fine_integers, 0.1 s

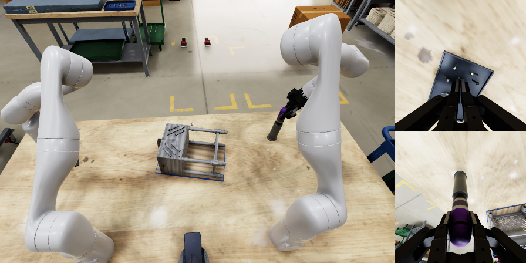R 518 -439 182, 18 32 -93, -87 50 0, 33. L 450 576 28, 0 0 -100, -64 77 0, 2. Camera -84 -5 821, 63 -4 -77, -7 -100 0
51750,-43863,18195,-14026,24253,2677,3323,45040,57574,2802,10693,-29537,56,161

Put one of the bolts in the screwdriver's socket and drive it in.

51793,-43810,19796,-14014,24235,2712,2185,45034,57477,2902,10690,-29523,90,0
